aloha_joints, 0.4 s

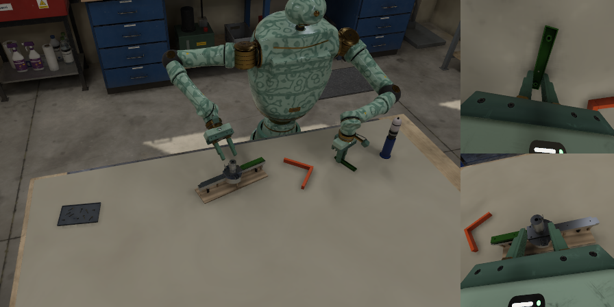R joints 105 108 -120 131 -150 19 37, 442 -410 128, 82 21 -54, 25 -97 0, 44. L joints 71 26 -78 99 100 -113 -50, 473 93 13, -1 0 -100, 40 -92 0, 17. Torso joints 248. Base. Camera 1551 -713 1159, -72 20 -66, 27 96 0
[1.245, 0.456, -1.355, 1.730, 1.752, -1.969, -0.874, 0.16, 1.826, 1.890, -2.098, 2.278, -2.624, 0.331, 0.641, 0.40, 0.248, 0.000, 0.000, 0.000]

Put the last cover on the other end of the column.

[1.326, 0.470, -1.359, 1.775, 1.860, -2.022, -0.811, 0.00, 1.825, 1.890, -2.097, 2.278, -2.623, 0.330, 0.641, 0.40, 0.248, 0.000, 0.000, 0.000]
